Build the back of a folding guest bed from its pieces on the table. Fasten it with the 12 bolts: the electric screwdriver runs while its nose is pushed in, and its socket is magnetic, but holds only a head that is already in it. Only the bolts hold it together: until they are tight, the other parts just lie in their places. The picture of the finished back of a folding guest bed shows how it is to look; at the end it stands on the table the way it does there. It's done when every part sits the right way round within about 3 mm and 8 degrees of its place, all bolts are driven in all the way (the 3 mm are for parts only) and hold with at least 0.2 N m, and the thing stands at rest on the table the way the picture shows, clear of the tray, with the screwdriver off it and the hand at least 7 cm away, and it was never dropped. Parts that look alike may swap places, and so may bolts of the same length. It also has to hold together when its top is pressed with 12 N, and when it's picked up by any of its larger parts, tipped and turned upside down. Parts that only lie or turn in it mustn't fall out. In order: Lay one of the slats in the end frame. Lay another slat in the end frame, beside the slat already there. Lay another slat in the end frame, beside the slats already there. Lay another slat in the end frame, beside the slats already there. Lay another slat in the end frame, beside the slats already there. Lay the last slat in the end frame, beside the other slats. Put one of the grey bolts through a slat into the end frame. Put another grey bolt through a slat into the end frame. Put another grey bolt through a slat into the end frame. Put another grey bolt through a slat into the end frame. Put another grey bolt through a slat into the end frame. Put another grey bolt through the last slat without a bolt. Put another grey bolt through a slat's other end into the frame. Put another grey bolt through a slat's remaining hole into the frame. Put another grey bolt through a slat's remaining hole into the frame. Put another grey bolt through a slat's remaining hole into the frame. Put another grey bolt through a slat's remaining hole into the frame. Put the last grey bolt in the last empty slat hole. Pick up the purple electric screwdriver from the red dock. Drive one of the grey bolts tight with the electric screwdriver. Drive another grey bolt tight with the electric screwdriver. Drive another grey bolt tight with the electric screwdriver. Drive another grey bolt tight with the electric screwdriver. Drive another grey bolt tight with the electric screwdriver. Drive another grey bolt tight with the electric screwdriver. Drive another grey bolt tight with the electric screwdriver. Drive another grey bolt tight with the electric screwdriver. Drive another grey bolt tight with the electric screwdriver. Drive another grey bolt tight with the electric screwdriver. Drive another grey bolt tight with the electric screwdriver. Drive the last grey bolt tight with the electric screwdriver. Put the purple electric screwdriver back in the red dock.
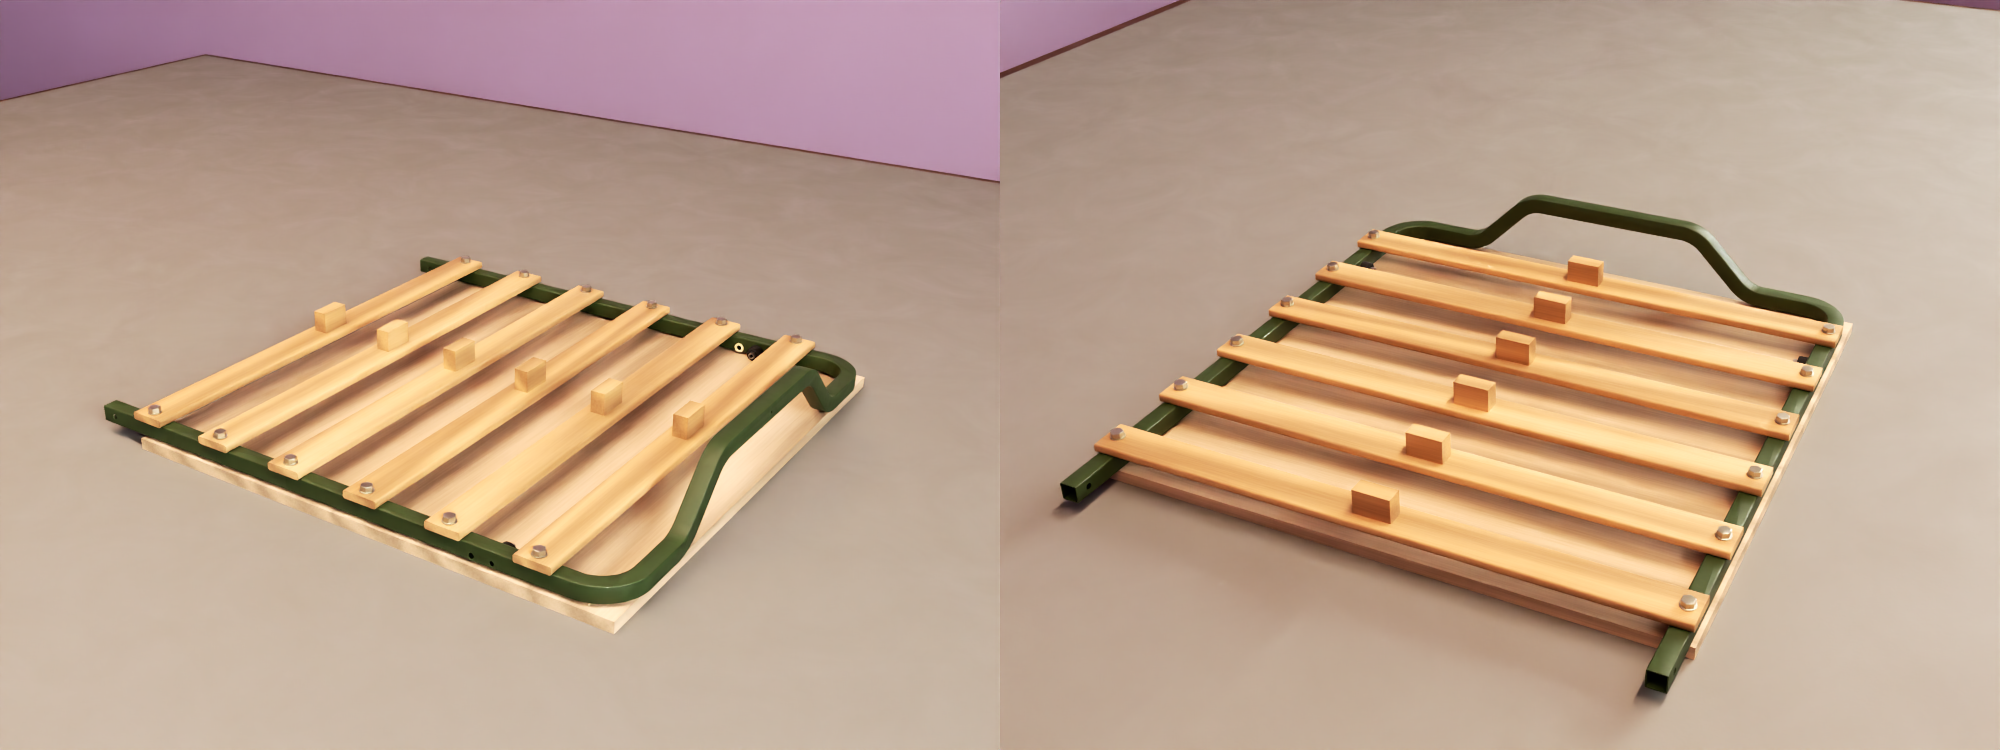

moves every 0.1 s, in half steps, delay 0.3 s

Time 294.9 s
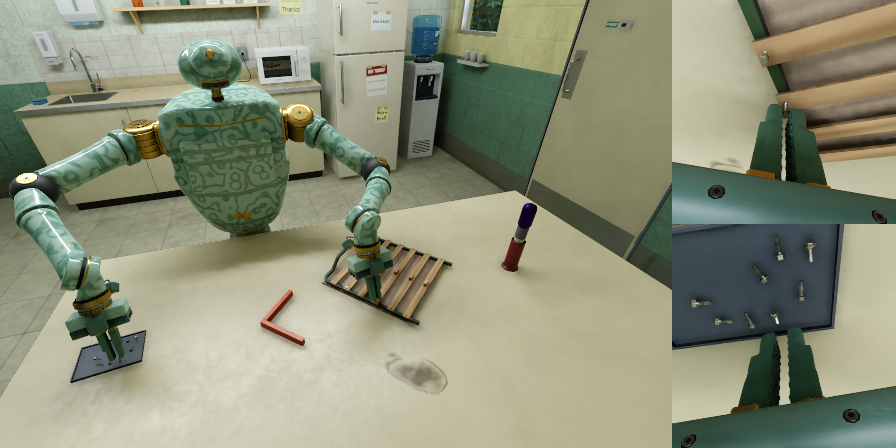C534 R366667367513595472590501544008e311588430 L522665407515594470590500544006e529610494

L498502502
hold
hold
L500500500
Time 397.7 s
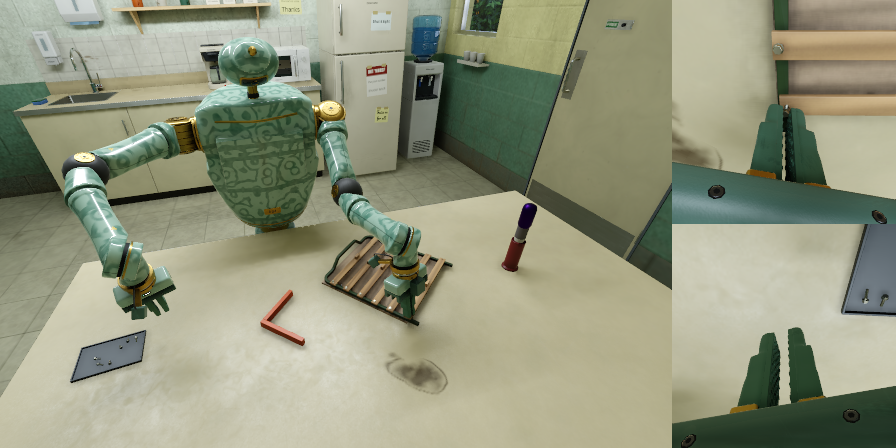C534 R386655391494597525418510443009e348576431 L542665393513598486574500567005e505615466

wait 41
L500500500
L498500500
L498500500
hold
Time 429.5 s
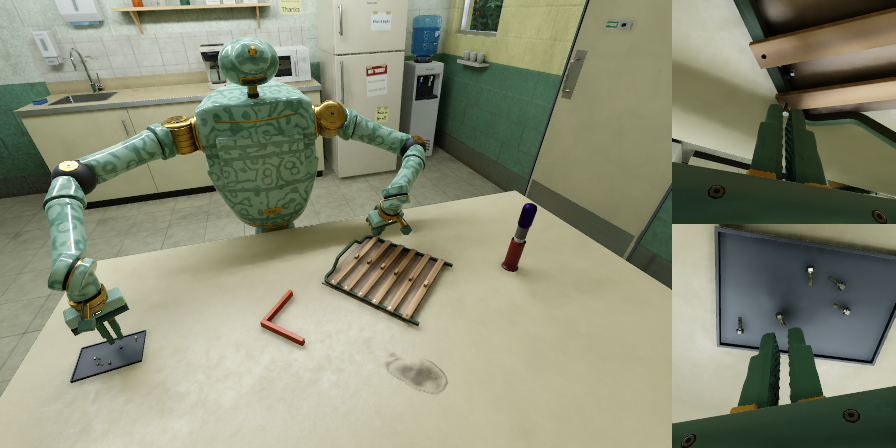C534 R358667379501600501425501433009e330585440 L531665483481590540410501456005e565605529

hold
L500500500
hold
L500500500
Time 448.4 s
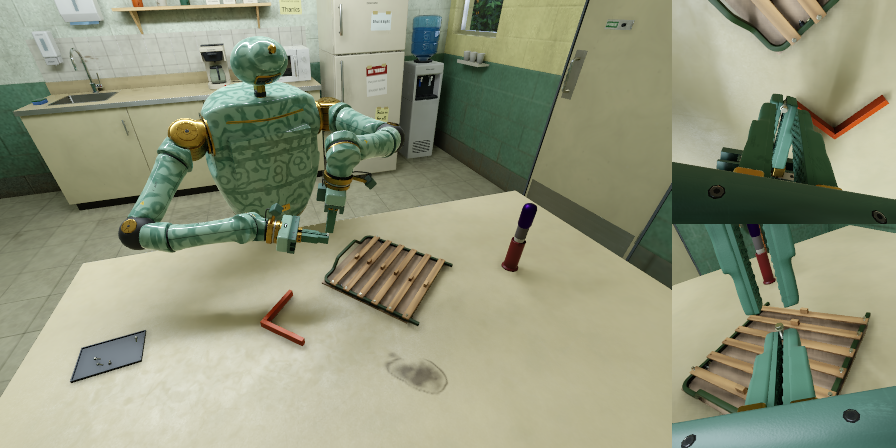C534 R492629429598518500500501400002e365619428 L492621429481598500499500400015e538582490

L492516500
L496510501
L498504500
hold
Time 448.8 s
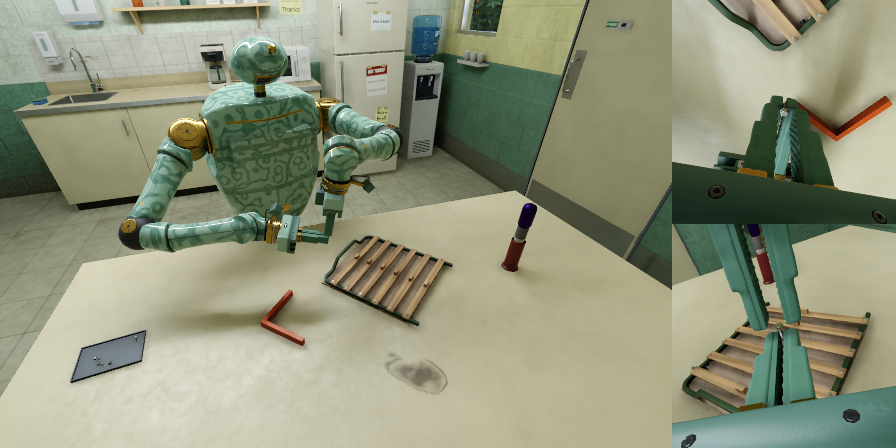C534 R492629428598518500500501400002e365619428 L491625428481598501499500400012e537584490

hold
L500500502500500500497
hold
L500498502500500500497
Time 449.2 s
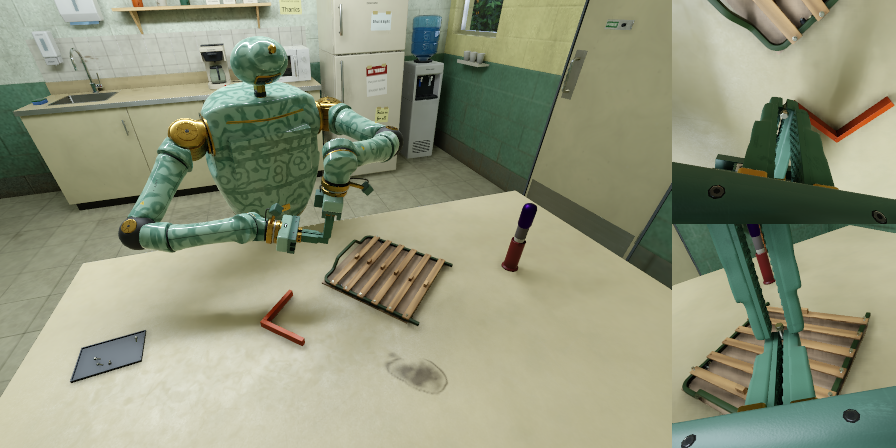C534 R492629428598518500500501400002e365619428 L491625428481598500499500400012e537585489

hold
L500498500500500500497
hold
hold
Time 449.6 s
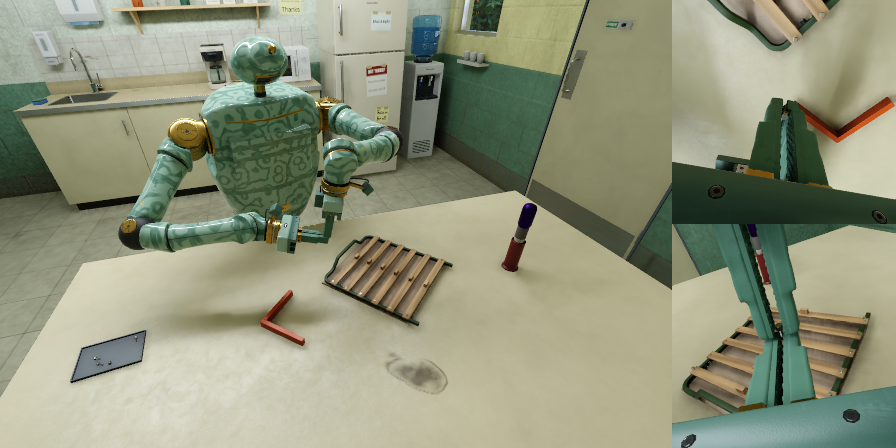C534 R492629429598518501500501400002e365619428 L491625429481598501499500400007e537585490

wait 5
R498500502500500500514
R498500502500500500507
R500498500500500500497
R500498500
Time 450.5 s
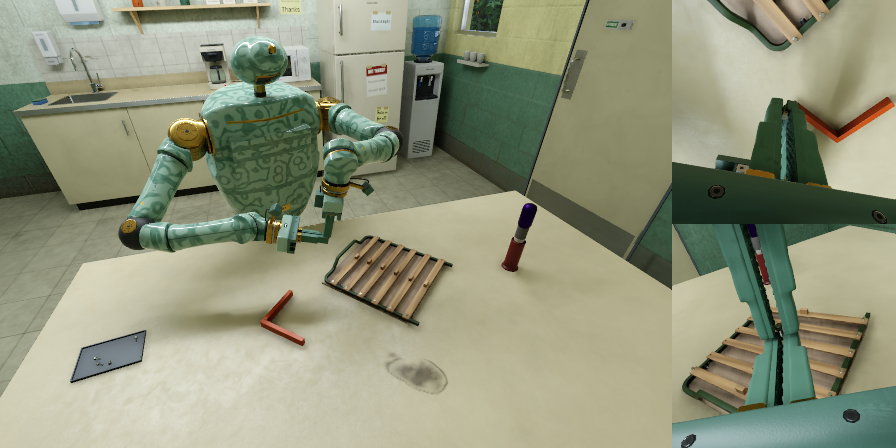C534 R492629428598518500500501400003e365620428 L491625428481598501499500400006e537585490

R500498500500500500497
hold
hold
Re501522514
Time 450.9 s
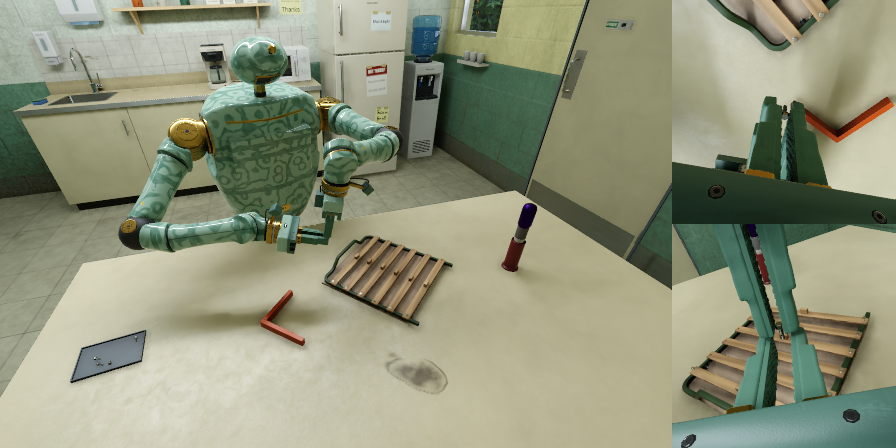C534 R492629428598518500500501400013e365620428 L491625428481598501499500400006e537585489

Re502542528
Re506548536
Re509552541
R500500502e513556546
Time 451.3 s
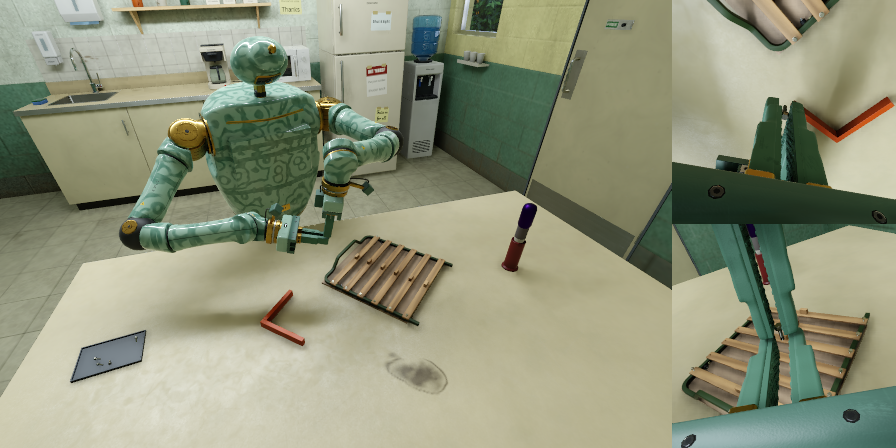C534 R492629428598518500500501400010e365624431 L491625428481598501499500400006e537585489

R500500502e520560553
Re526560560
R496500501e523550554
R486500501
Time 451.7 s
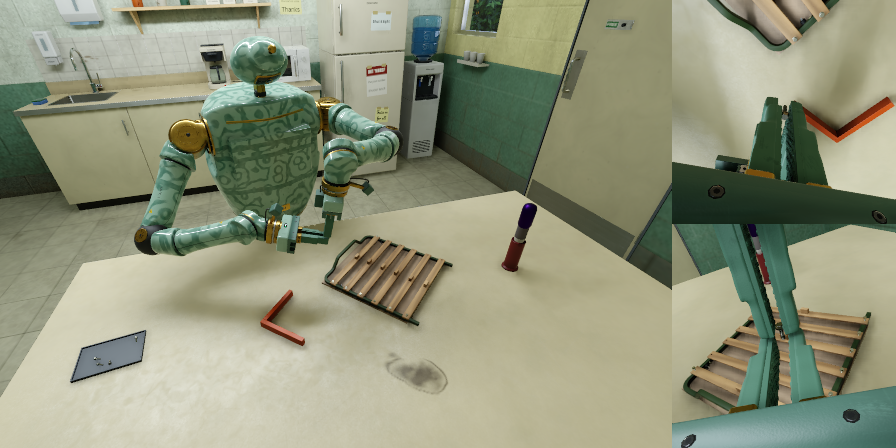C534 R492629429598518501501501400010e368636440 L491625428481598501499500400006e537585490

R471500500502500502500
R452504499511500502500
R441506495524498505500 L501500506
R441510491543498511500 L511506512500504500500
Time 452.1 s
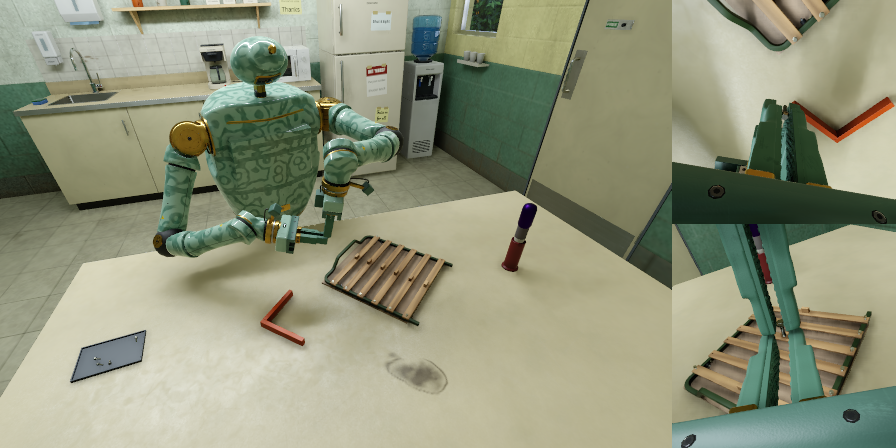C534 R490629429598519501501502400010e368641447 L491625428481598501499500400006e537585489

R442514487561498517500 L524514523500510500500
R443516482568500521500 L540522540500514500500
R442518478571504525500e471476490 L553530554500518500500
R440520479572506529500 L556534557500520500500
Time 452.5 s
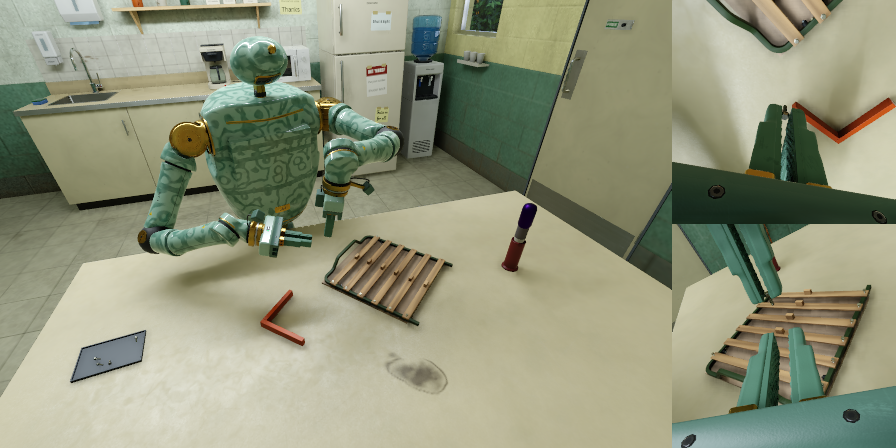C534 R477631427597523507501527404010e357637447 L492626430481598501496500400006e540586492

R440520479571508533500 L557534559500520500500
R441518476568512536500 L559534562502520500500
R441516476566516538500 L562534564502522500500
R441516476563520541500 L563534561500522500500
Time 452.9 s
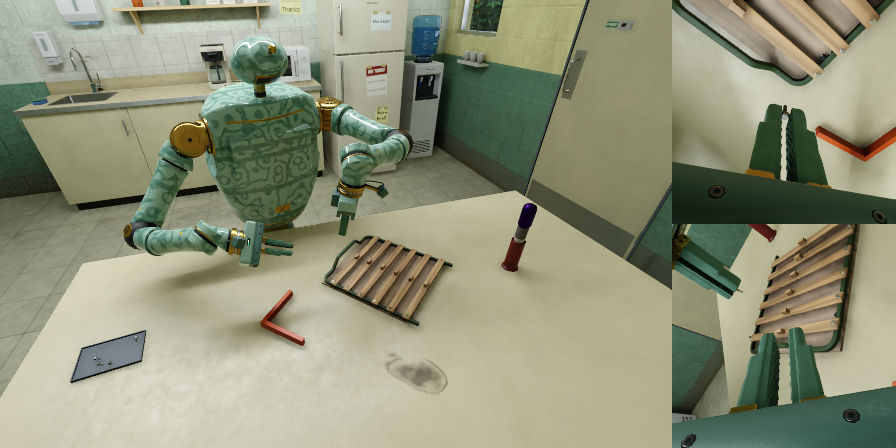C534 R464635422592535520488572431010e350631445 L504633441482598503483500401006e550592504

R439516477559522544500 L562534558500520500500
R435514478558524546500 L558534555502520500500
R435512476556528547500e484466485 L556534555502522500500
R435514474552532548500 L556534557502522500500
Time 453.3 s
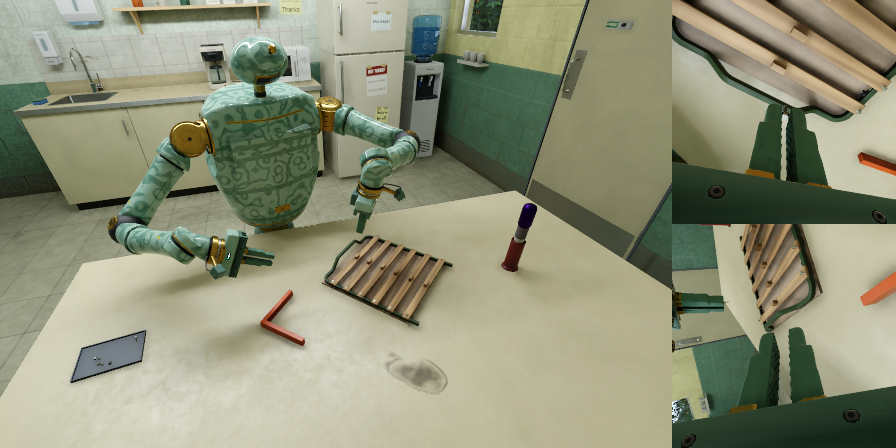C534 R451639417583548529458587476010e345623440 L518641455482598506467499406006e559598519

R437514475548534549500 L558534558502520500500
R437514473544538549500 L558536555500518500500
R435516474540542550500 L547538545500514500500e503522551
R435518476538544551500 L529538530500510498500
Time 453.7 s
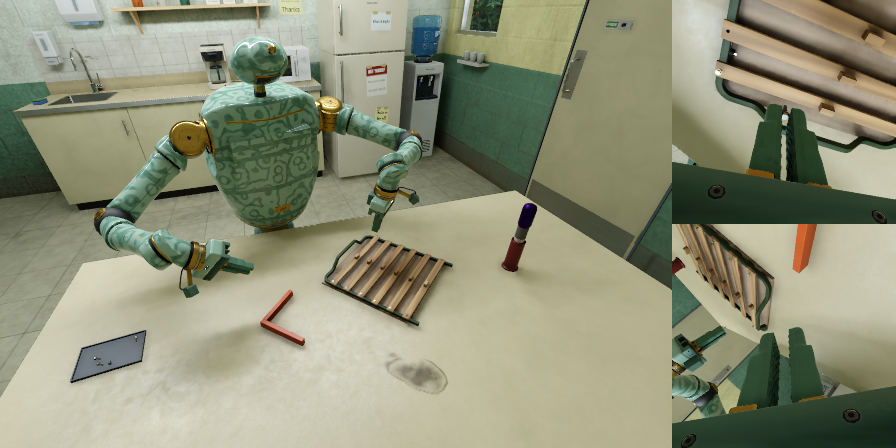C534 R436642412570562534429567523010e341615438 L531649467484598509452501412006e563601532

R437518473534546550500 L514532515
R438516473530550551500 L506522507
R438514473528552549500 L502512502500500500500
R438514471523554548500 L500504502
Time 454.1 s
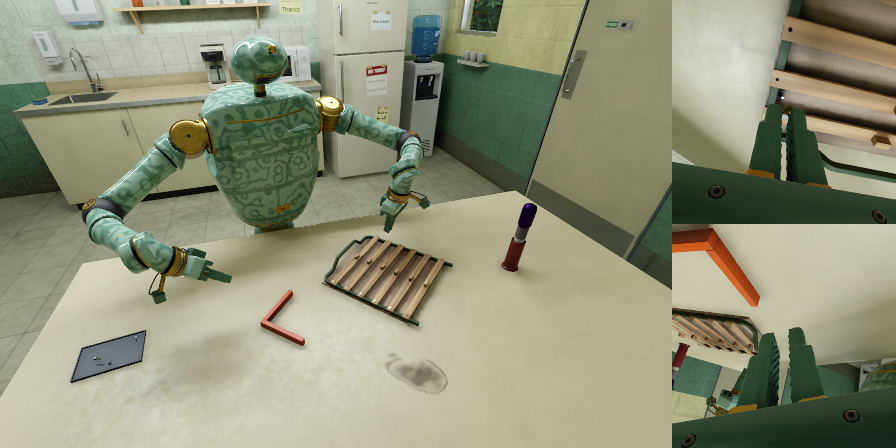C534 R422646406556575535426525562010e339608436 L540657475485598511444500417006e563606541

R438516469519556547500
R438516469515560546500
R438514469512562544500
R436512472507564541500
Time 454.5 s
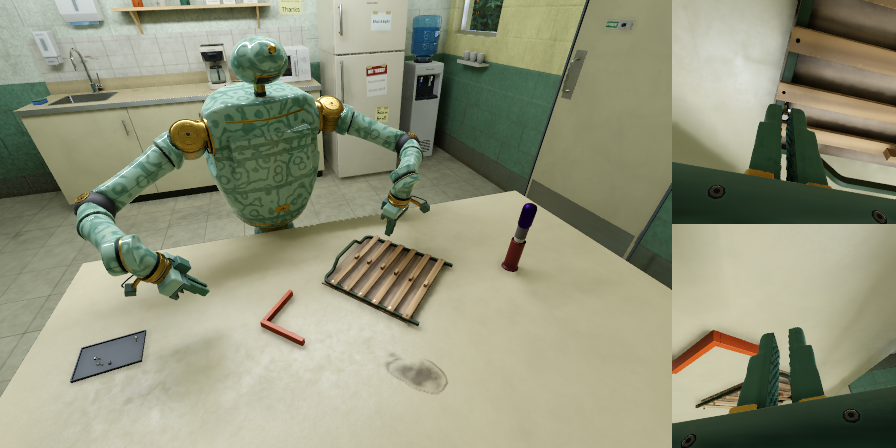C534 R408650400539586532456487589010e337603435 L540659476485598511444500417006e563607541

R434512472503564538500
R435514474500566535500
R437516473497568533500
R438516473495570530500
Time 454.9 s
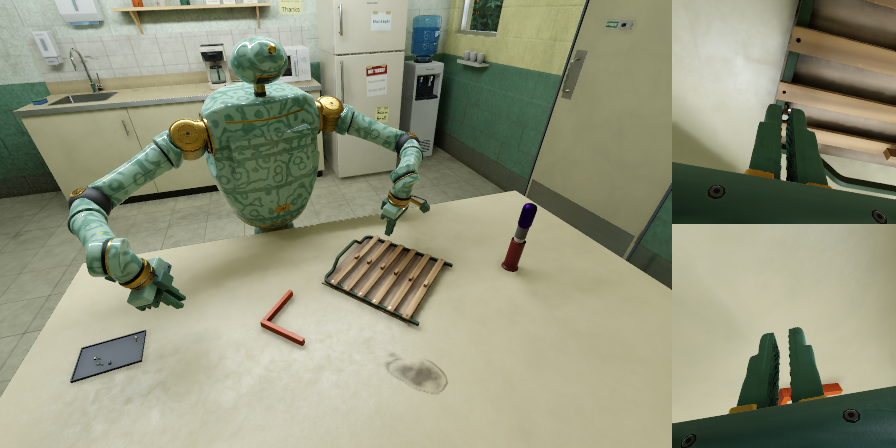C534 R393653393523594524509473596010e334600436 L540659476485598511444501417006e563606541

R442514470490570527500
R442510470487570524500
R445512474486564520500
R454522480489550515500
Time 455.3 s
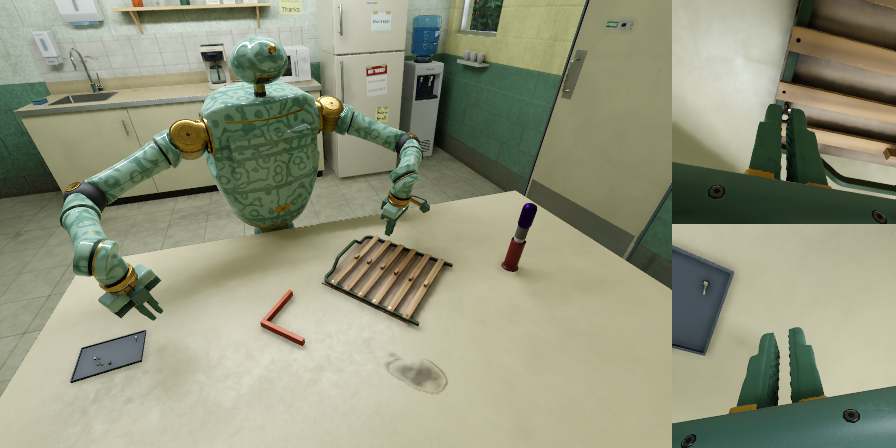C534 R379657387510599513562484577010e331598439 L540659476485598511444500417006e563606541

R470530484492534508500
R486538491497516503500
R497534497
R500520498
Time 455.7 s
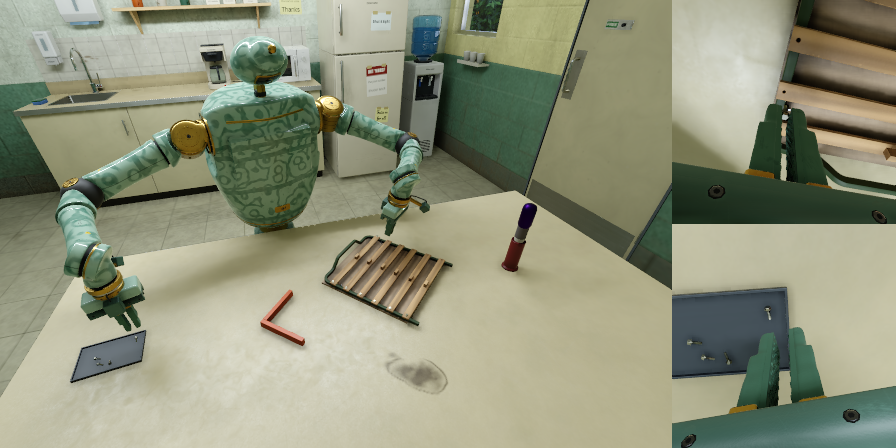C534 R369661382499600502590500544010e329598441 L540659476485598511444500417006e563606541

R500508500
R500502500498500500500
hold
hold
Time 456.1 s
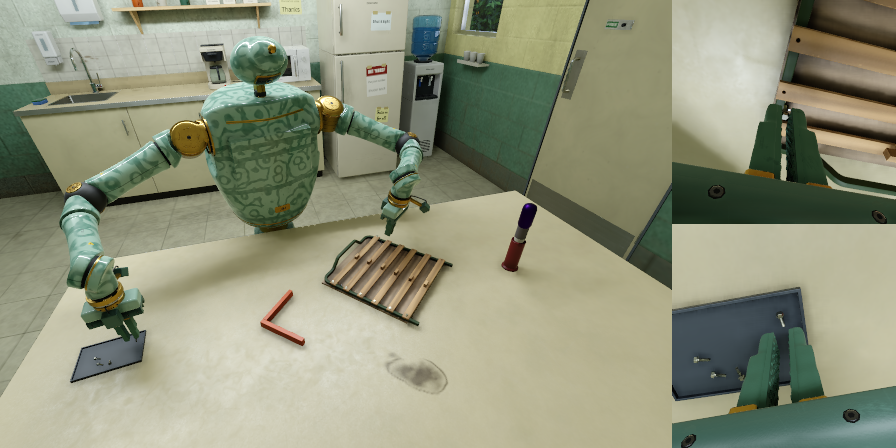C534 R367667381499600502592500540010e330600441 L540659476485598511444501417006e563606541

hold
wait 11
L500502500
L500510502
L501518504
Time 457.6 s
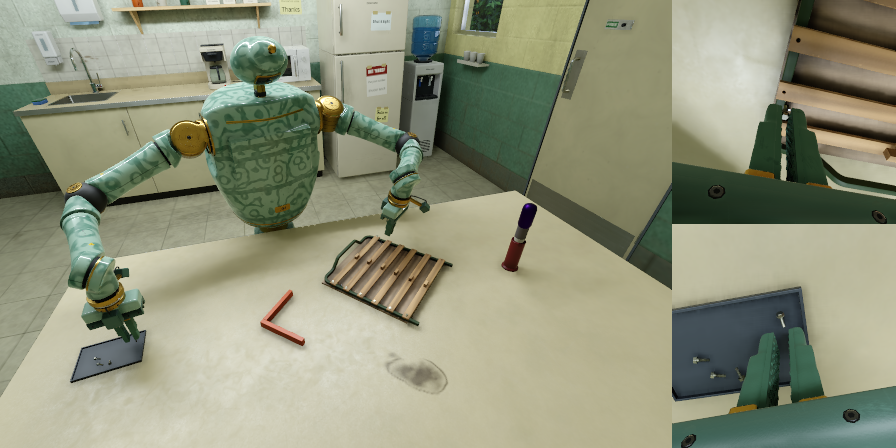C534 R368667380499600501592501540010e330600441 L540659476485598511444501417006e563606541

L501520506
L501518504
L500510502
hold
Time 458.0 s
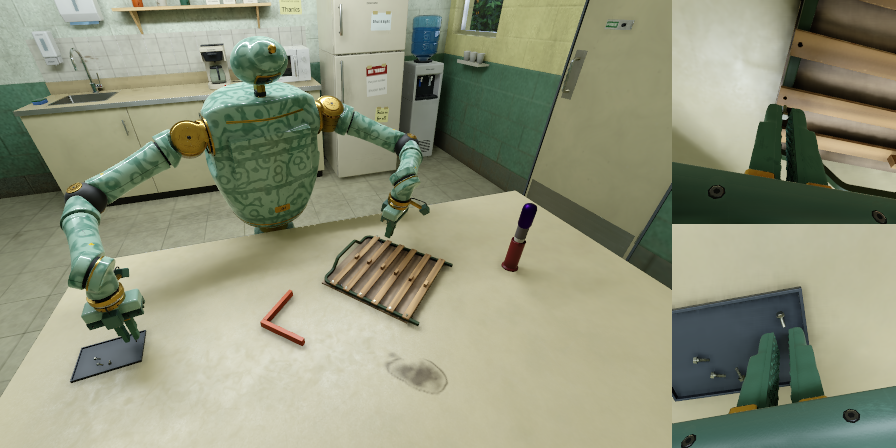C534 R368667380499600501592501540010e330600441 L540663476485598511444501417006e562608542

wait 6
L498500500
hold
hold
L500502500
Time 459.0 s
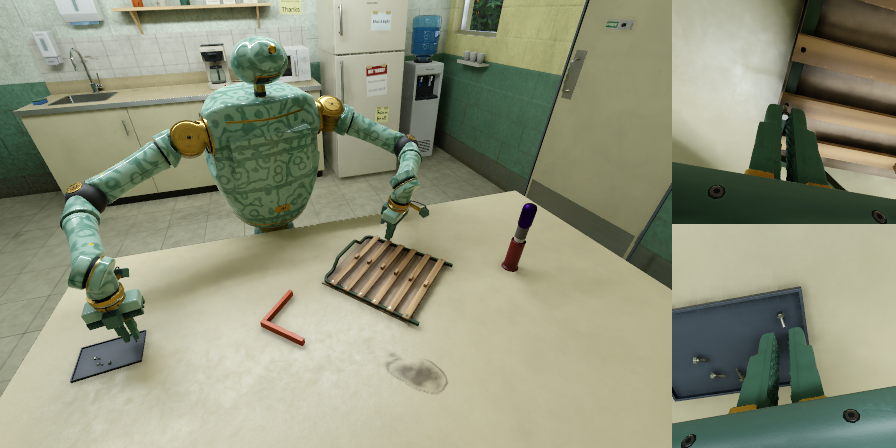C534 R368667380499600501592501540010e330600441 L540664476485598511444501417006e562609542

L500500502
hold
L498500500
hold
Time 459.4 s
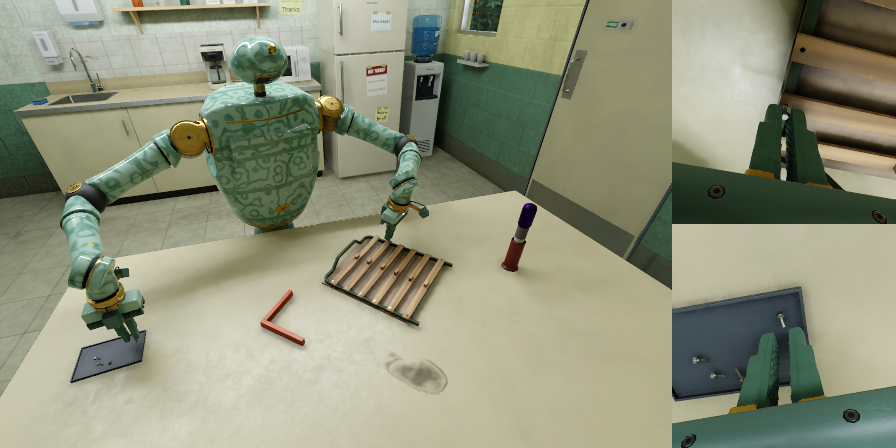C534 R368667380499600501592501540010e330600441 L540665476485598511444501417006e562609542

L500500498
L502500500
hold
L500500502
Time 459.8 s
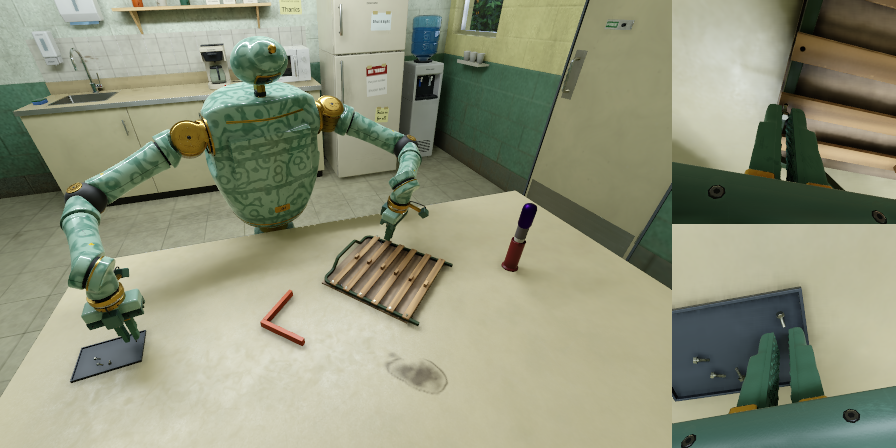C534 R368667380499600501592501540010e330600441 L540665476485598511444501417006e562609542

L498500502
hold
L498500500
hold
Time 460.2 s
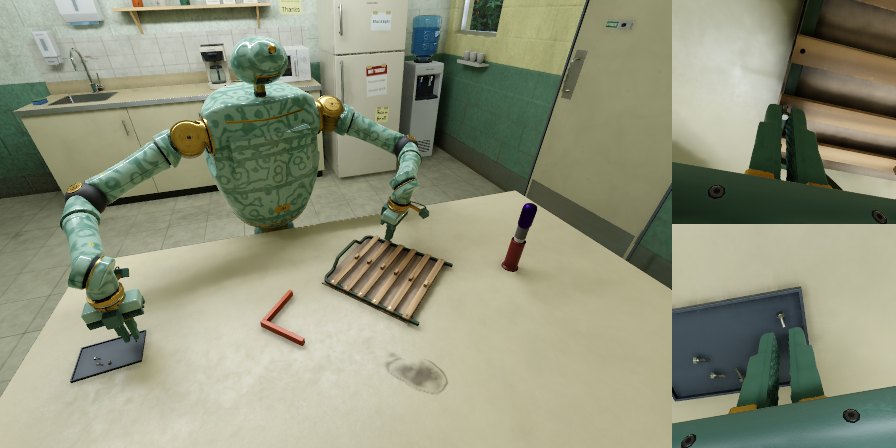C534 R368667380499600501592501540010e330600441 L540665476485598511444501417006e562609542

L500502500
hold
hold
L500498502
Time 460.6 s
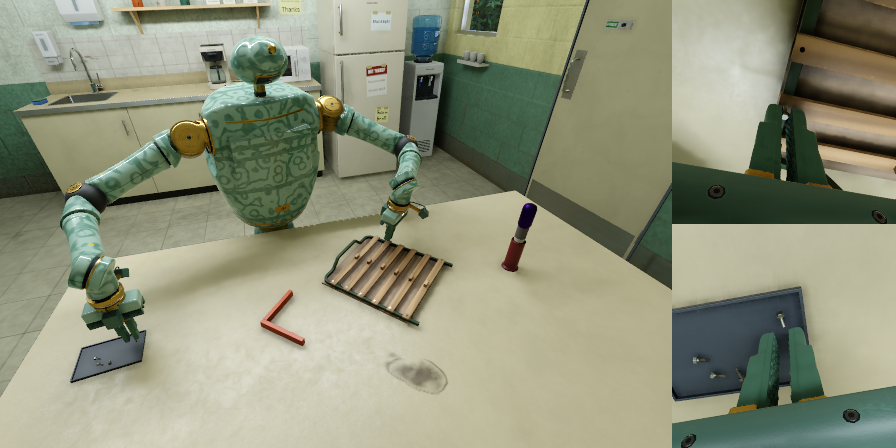C534 R368667380499600501592501540010e330600441 L540665476485598511444501417006e562609542

hold
L500500502
L498502502
hold
L498500502
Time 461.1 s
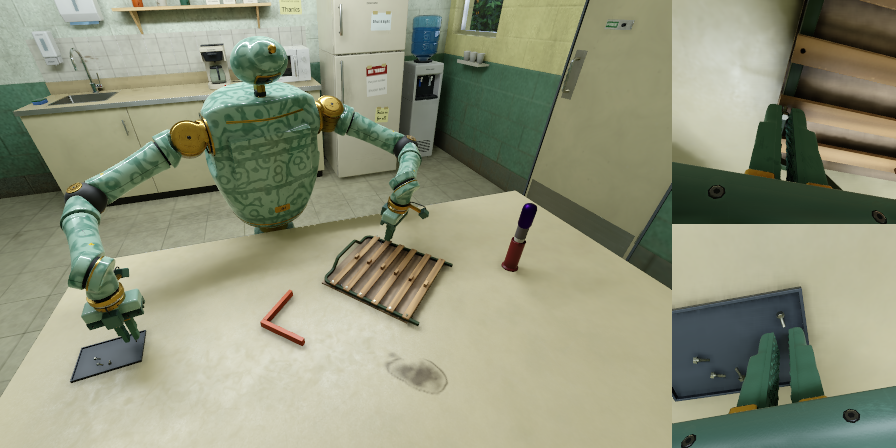C534 R368667380499600501592501540010e330600441 L540665476485598511444500417006e562609542

hold
hold
hold
hold
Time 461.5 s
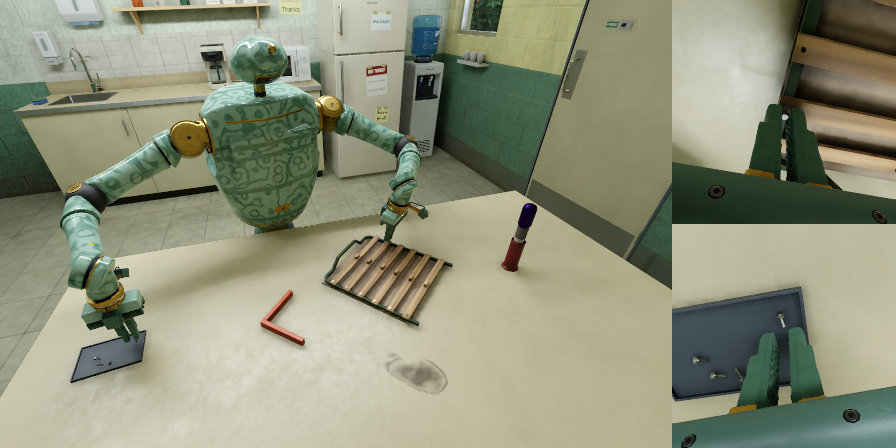C534 R368667380499600501592501540010e330600441 L540666476485598511444500417006e561610542

hold
hold
Le507480496
hold
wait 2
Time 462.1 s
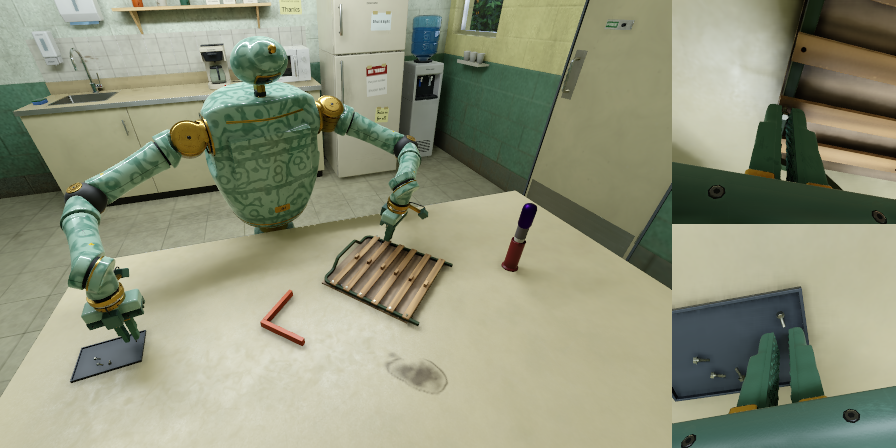C534 R368667380499600501592501540010e330600441 L540666476485598511444500417006e562608542

L500500500
hold
L500500500
hold
L500500498
hold
L500500500
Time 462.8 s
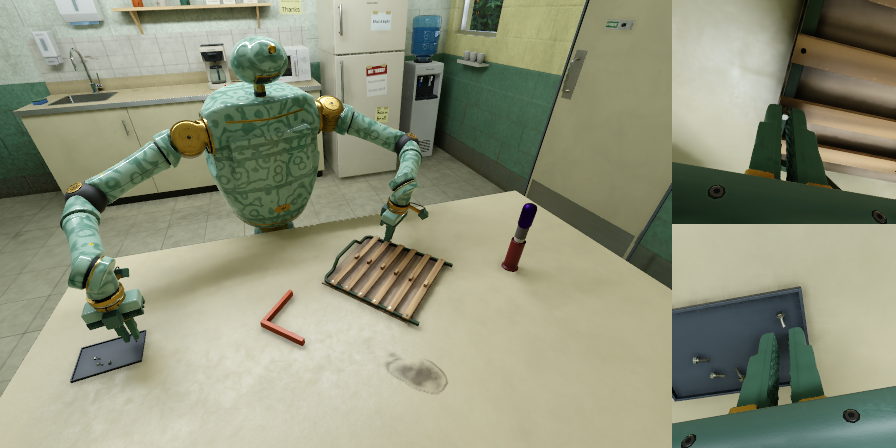C534 R368667380499600501592501540010e330600441 L540666476485598511444501417006e562607542

hold
hold
hold
L498502500
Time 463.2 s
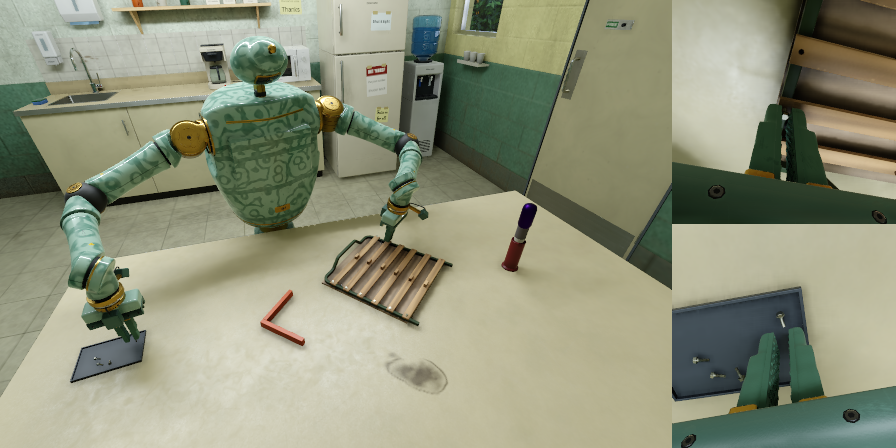C534 R368667380499600501592501540010e330600441 L540666476485598511444501417006e562607541

L500502500
hold
L502500500
L502500502
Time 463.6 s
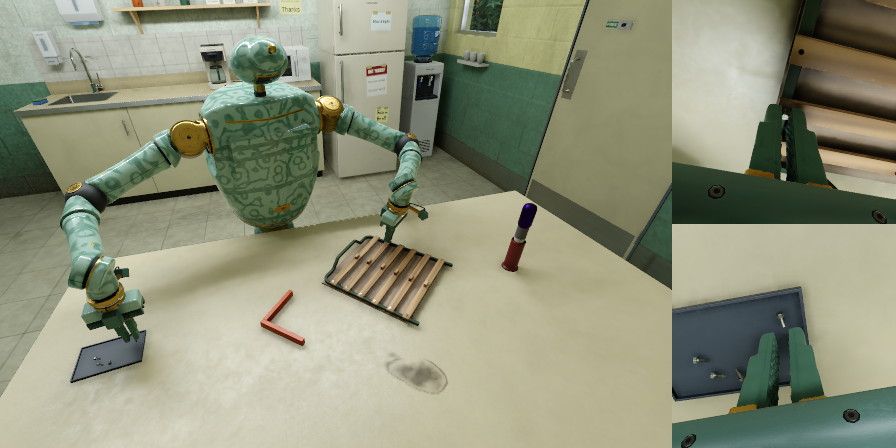C534 R368667380499600501592501540010e330600441 L540666476485598511444501417006e562608541

hold
L499500504
hold
L498502502
L498502500
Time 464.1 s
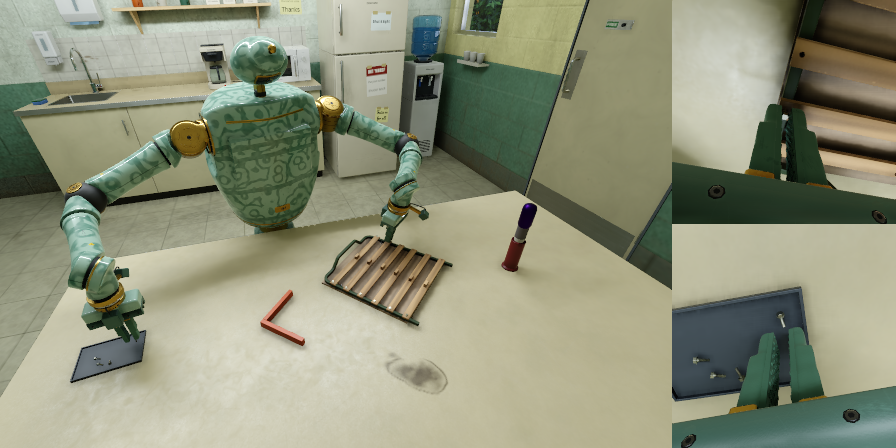C534 R368667380499600501592501540010e330600441 L540666476485598511444500417006e562607542

L496502501
hold
hold
hold
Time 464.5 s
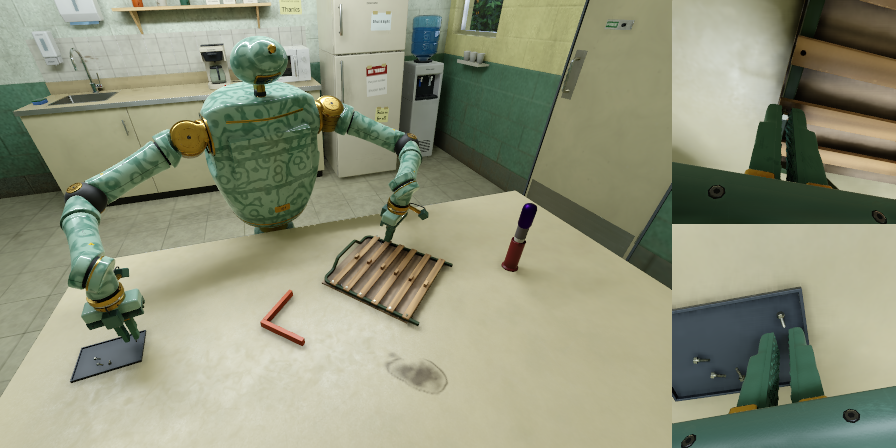C534 R368667380499600501592501540010e330600441 L540666476485598511444500417006e562608542

hold
hold
hold
Le503494497
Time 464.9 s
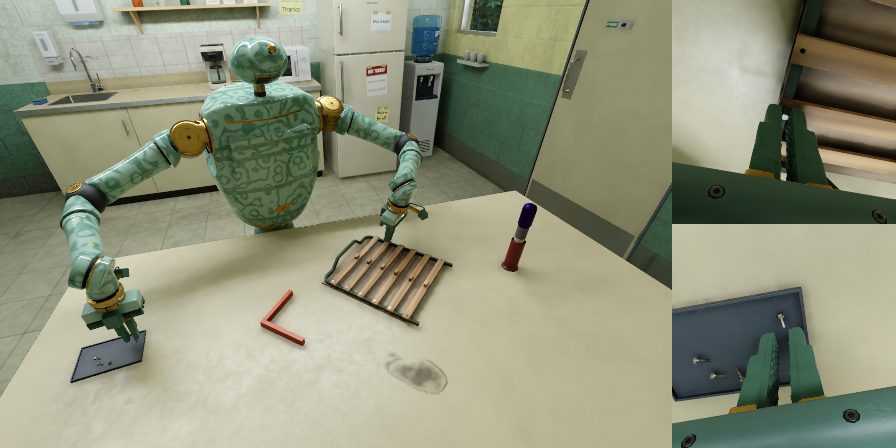C534 R368667380499600501592501540010e330600441 L540666476485598511444501417006e562608542

hold
hold
L500500500
hold
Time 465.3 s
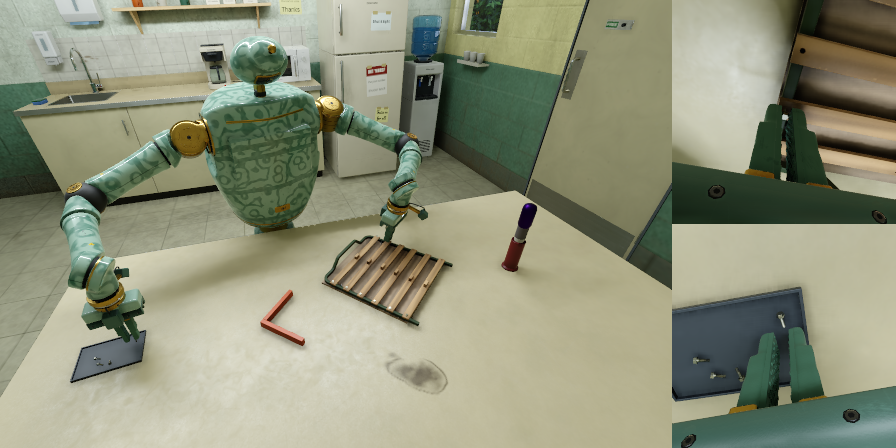C534 R367667381499600501592501540010e330600441 L540666476485598511444501417006e563607541

L502500500
hold
L502502500
hold
